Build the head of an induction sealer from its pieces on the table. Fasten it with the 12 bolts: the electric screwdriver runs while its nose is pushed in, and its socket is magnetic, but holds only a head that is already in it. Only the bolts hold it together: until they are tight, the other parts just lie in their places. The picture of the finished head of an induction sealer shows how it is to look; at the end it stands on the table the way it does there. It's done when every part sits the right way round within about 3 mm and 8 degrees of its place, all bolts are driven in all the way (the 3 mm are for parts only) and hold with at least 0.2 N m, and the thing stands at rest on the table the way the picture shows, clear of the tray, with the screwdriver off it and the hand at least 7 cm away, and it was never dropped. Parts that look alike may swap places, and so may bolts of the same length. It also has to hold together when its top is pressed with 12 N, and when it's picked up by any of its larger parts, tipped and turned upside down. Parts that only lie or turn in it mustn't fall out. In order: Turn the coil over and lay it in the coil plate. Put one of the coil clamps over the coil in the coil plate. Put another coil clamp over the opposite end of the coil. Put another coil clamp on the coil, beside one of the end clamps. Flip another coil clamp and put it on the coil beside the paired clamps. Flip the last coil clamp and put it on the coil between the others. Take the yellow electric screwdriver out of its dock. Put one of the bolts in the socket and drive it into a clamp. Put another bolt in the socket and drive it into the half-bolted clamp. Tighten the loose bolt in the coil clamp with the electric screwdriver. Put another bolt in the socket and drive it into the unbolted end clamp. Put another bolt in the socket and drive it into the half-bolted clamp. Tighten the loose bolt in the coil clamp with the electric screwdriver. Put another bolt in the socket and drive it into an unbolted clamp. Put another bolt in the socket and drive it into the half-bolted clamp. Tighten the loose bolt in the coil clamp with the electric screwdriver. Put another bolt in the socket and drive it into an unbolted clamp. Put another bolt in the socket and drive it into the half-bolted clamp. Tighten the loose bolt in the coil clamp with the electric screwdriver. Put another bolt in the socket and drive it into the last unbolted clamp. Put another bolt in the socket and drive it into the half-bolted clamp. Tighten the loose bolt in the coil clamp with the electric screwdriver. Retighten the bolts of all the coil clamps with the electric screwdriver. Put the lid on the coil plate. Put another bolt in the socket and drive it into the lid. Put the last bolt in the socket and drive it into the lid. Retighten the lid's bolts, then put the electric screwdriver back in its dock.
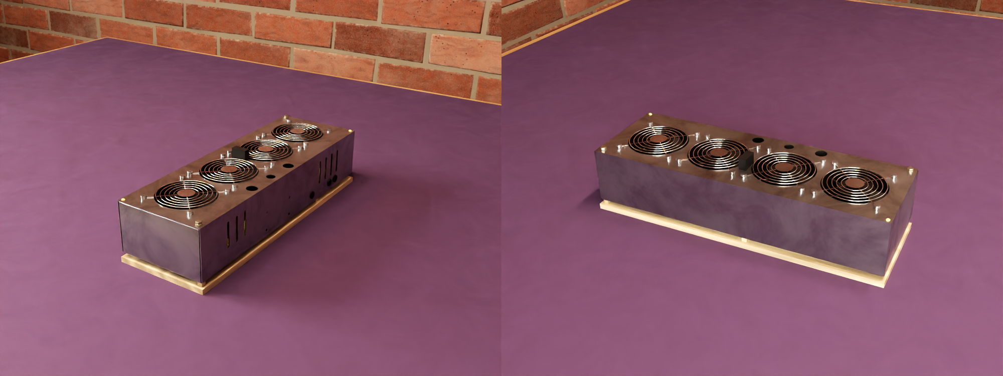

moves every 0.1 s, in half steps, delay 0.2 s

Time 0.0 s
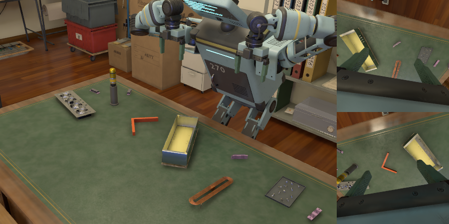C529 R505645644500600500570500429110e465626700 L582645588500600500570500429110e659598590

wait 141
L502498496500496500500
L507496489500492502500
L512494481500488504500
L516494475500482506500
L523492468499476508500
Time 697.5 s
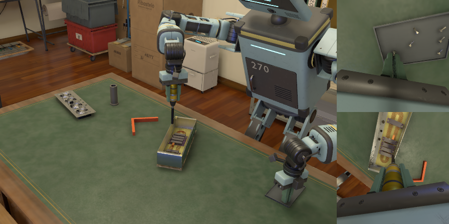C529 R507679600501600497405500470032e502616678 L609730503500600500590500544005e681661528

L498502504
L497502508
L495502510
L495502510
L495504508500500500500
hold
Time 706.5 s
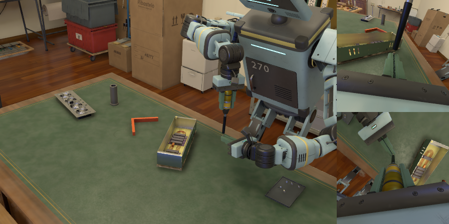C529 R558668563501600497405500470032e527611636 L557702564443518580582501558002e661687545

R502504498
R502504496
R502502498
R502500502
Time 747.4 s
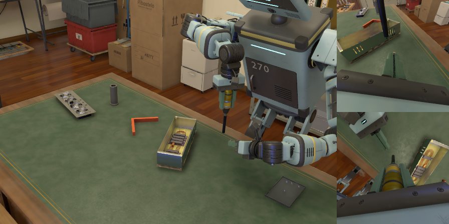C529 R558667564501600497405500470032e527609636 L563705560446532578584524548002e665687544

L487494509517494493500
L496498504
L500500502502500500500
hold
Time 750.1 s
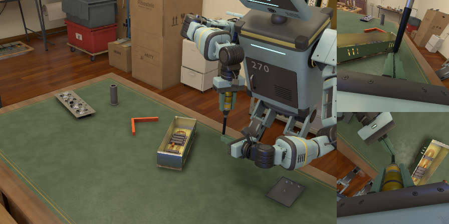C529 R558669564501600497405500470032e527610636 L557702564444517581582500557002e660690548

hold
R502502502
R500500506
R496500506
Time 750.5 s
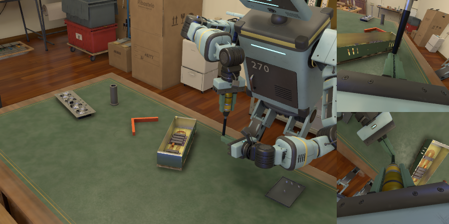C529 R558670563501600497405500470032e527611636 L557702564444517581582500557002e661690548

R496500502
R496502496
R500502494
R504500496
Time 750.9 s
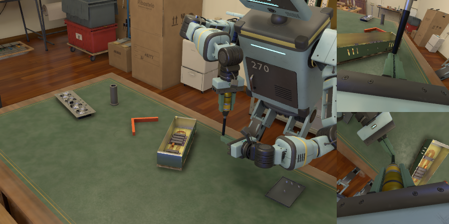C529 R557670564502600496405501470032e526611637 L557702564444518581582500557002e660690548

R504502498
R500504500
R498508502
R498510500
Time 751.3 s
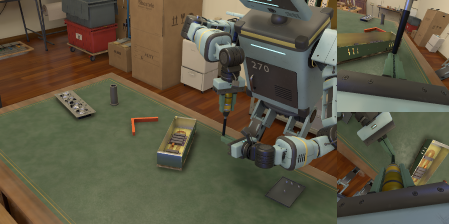C529 R558670563501600497405500470032e527611635 L557703564444518581582500557002e661690548

R500510500
R500510500
hold
hold
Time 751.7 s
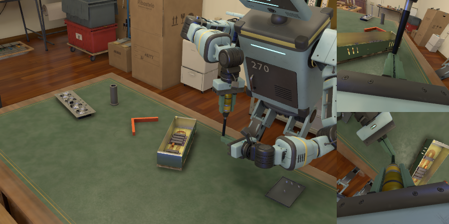C529 R558671563501600497405500470032e527611635 L557703564444518581582500557002e660690548

R500502498500502500500
R500500500
R500498500
R498496502
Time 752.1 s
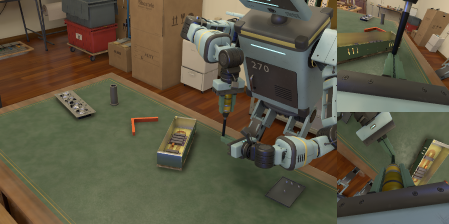C529 R558671563501600498404500470032e527611635 L557703564444518581582500557002e660690548

hold
hold
hold
hold
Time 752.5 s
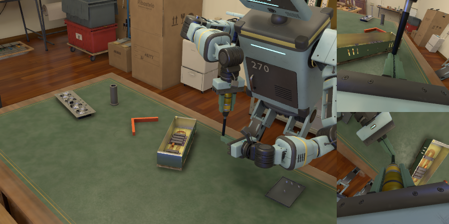C529 R558670563501600497404501470032e527611636 L557702564444517581582500557002e660690548

R500500500
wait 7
L500498500
hold
L500500500500500500514
L500500500500500500510
hold
hold
hold
hold
hold
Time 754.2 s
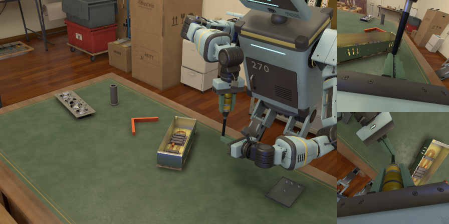C529 R558671563501600497404500470032e527611636 L557702564444517581582500557012e660690548

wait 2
R500494500
R500488500
R500480500
R500478500
R500484500
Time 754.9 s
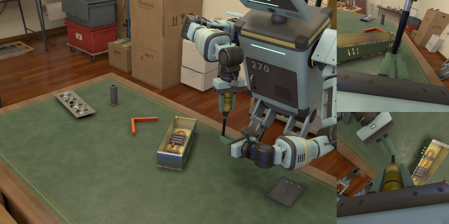C529 R558669563501600497404500470032e527610636 L557702564444517581582500557012e660690548

hold
hold
hold
hold
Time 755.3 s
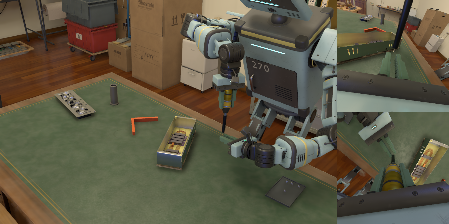C529 R558667563501600497404500470032e527609636 L557702564444517581582500557012e660690548

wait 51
L500500500500500500497
R492500503 L504500496494502504500
R479502510 L509504493485504509500
R460506523 L515508487472506520500
R441510536 L521510482458512529500
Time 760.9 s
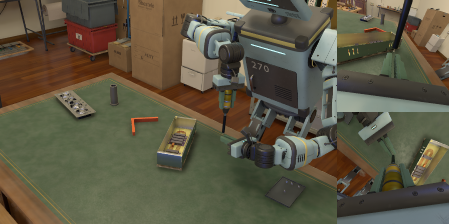C529 R556667564501600497404500470032e526610637 L558702564444519581583504556008e661689547

R424512544 L530514474445518534500
R416514548 L536516471439522539500
R412514551 L538520471437528541500
R410514551 L538518471437532539500
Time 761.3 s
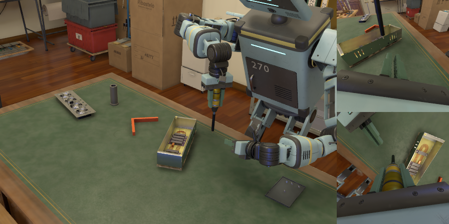C529 R543669572501600497404500470032e516611648 L563705559446533578583540540008e665687545

R408516551e461508565 L537516469437536539500e526478480
R408518551 L537518469437540537500
R412516547 L539518469439544535500
R420518544 L539516469441546534500
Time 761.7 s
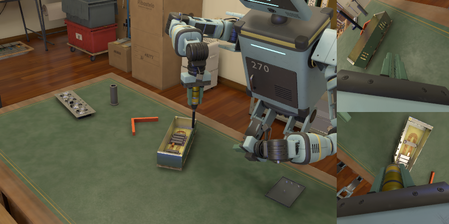C529 R523673584501600497404500470032e507614662 L571709552451552570569572494008e671683541

R437526535 L541516469443548532500
R456536525 L541516469444552528500
R477548514 L541516467446556526500
R491552507e496518504 L539516467448558524500
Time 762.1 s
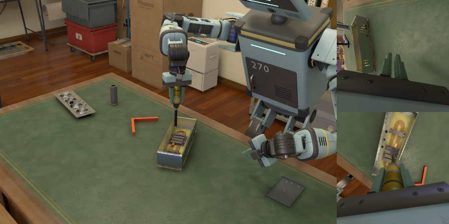C529 R509678592501600497404500470032e504617670 L579712547457567560542574448008e675681539

R498534502 L539516467450562522500
L541514467450564518500
L541512467453566516500e519472489
L541516467455568513500
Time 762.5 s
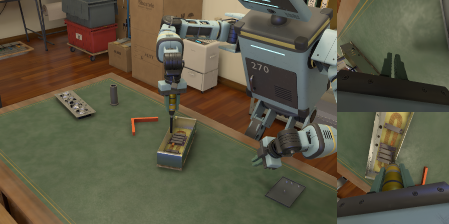C529 R506688594501600497404500470032e503621672 L588716538468583546492546411008e680676536

L539516467457570511500
L539516469461570507500
L539512467464572503500
L539510465464574501500
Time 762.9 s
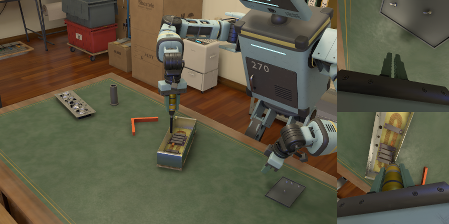C529 R506688594501600497404500470032e503621671 L597720531479593530444513419008e683671534

L541510465466576497500
L541512467468576494500
L536512471475568492500
L530510474481558492500
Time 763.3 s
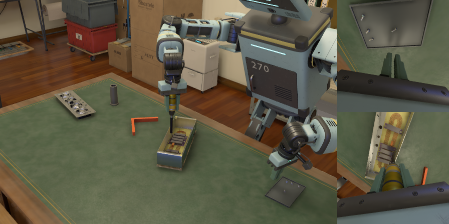C529 R506687594501600497404500470032e503621671 L606722523491599513408497460008e686667532

L523506482487542493500
L515502489490526495500
L506500494496512498500
L502500498498504500500
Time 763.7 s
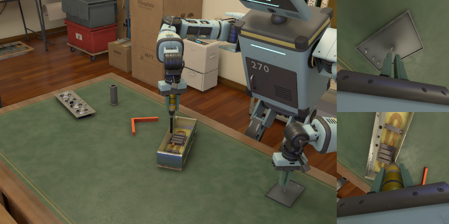C529 R506687594501600497404500470032e503621671 L611724518498600502400498496008e687666532

hold
hold
hold
hold
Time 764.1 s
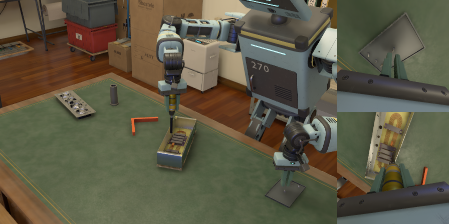C529 R506687594501600497404500470032e503621671 L612724518499600500400499502008e688665531

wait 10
R500504502
R502514502
R502524502
R500530502
R500528502
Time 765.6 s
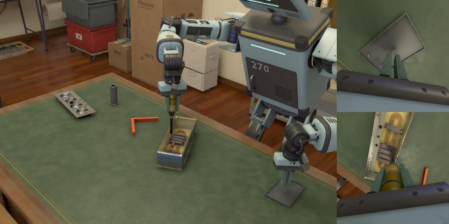C529 R506690594501600497404500470032e503622671 L612724518499600500400499501008e688665531

R500522502
R500512500
hold
hold
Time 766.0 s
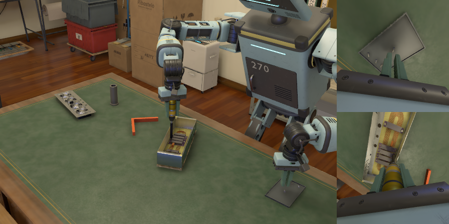C529 R506695595501600497404500470032e502624671 L612724518499600500400499501008e688665531

hold
hold
hold
hold
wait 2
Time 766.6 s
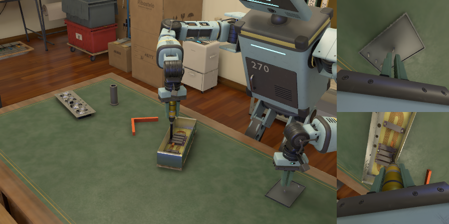C529 R506696594501600497404500470032e502625671 L612724518499600500400499501008e688665531

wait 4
R498500498
R496498496
hold
R500498500
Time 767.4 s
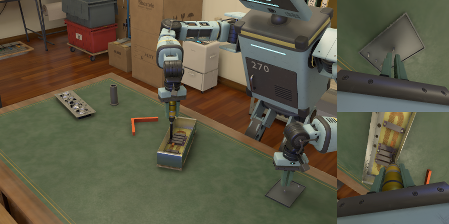C529 R505696594501600497404500471032e503625671 L612724518499600500400499501008e688665531

R502500502
R502502502
R500502500
R500502502
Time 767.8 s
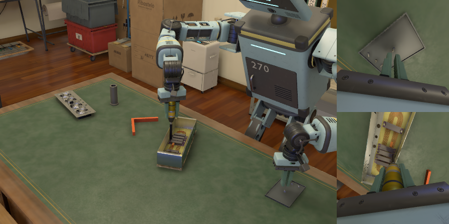C529 R505696594501600497404500470032e503625671 L612724518499600500400499501008e688665531

R502504504
R502504502
R500502498
hold
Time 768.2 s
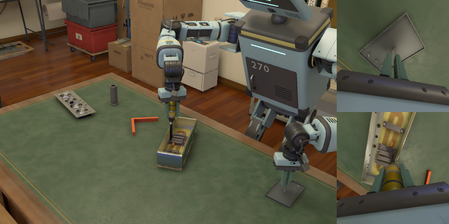C529 R506696594501600497404500470032e502625671 L612724518499600500400499501008e688665531

R502502502
hold
R498502502
hold
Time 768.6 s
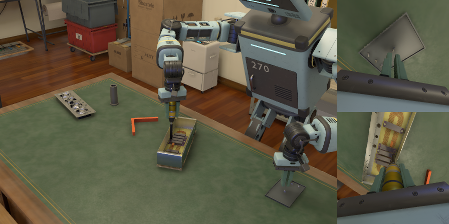C529 R506696594501600497404500470032e502625671 L612724518499600500400499501008e688665531

R498502500500500500500
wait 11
R500502500
R502502500
R502502498
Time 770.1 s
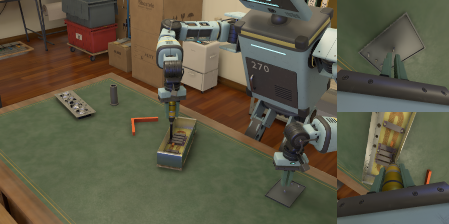C529 R506696594501600497405500470032e502625671 L612724518499600500400499501008e688665531

R500502496
R498502494
R496502496
R496502500
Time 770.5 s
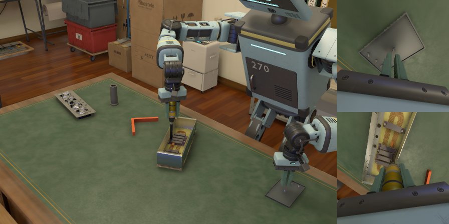C529 R506696594501600497404500470032e503625671 L612724518499600500400499501008e688665531

R496502502
hold
R498502504
R500502504
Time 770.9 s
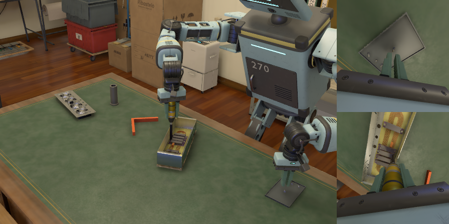C529 R505696594502600497405501470032e503625671 L612724518499600500400499501008e688665531

R502502504
R502502502
R502502500
hold
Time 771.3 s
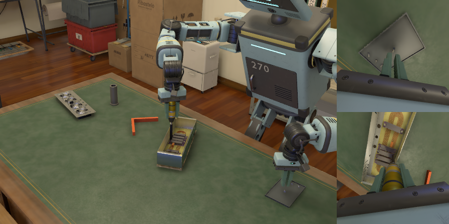C529 R506696594501600496405500470032e502625672 L612724518499600500400499501008e688665531

R498502500
R498502500
hold
hold
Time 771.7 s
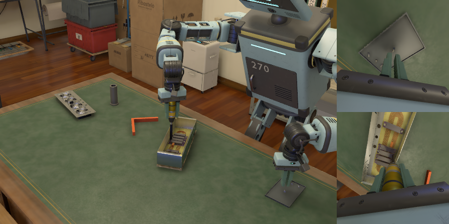C529 R506696594501600497404500470032e502625671 L612724518499600500400499501008e688665531

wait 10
R500506500
R500510500
R498512500
R498510500
R498510500
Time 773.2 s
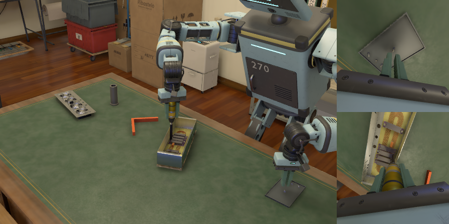C529 R506696594501600497404500470032e502626671 L612724518499600500400499501008e688665531

hold
hold
hold
hold
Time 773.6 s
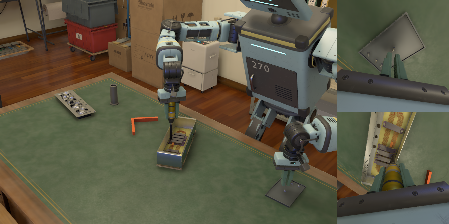C529 R505697594502600497404501470032e502626671 L612724518499600500400499501008e688665531

hold
R498510500
hold
hold
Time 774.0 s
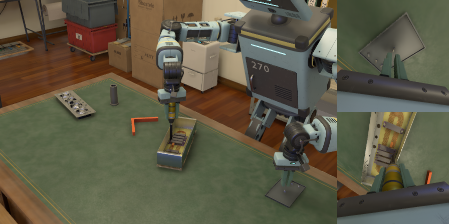C529 R505697594502600497404501470032e502626671 L612724518499600500400499501008e688665531

R500508502
hold
hold
hold
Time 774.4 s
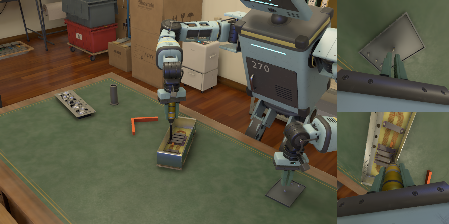C529 R506697594501600497404500470032e502626671 L612724518499600500400499501008e688665531

R498510500
hold
hold
R500510502
